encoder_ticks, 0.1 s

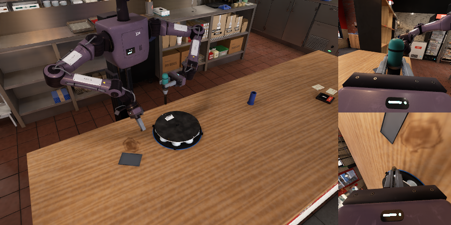R joints 66 73 -91 124 -38 -44 38, 492 -251 107, 62 0 -78, -77 15 -62, 5. L joints 80 51 -111 107 18 39 -107, 442 -37 282, -7 -100 4, -100 7 0, 36. Torso joints 717. Base. Camera 1197 -748 928, -55 54 -64, 70 71 0
2801,2876,1008,3458,1619,1546,2477,5,2954,2627,784,3263,2250,2495,834,36,717,0,0,2048

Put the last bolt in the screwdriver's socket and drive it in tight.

2782,2891,976,3488,1745,1514,2305,0,2952,2626,784,3263,2251,2494,834,1,717,0,0,2048
